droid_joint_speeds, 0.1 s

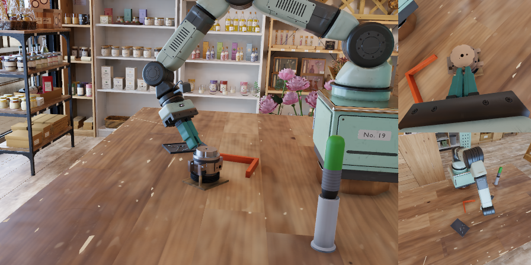R joints 4 63 7 82 17 70 28, 443 52 100, -53 36 -77, 60 80 -4, 6. Camera 312 1167 430, 10 -96 -26, -99 -11 3

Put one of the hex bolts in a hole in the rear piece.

[0.00, 0.04, 0.00, -0.01, 0.00, -0.03, -0.01, 0.95]
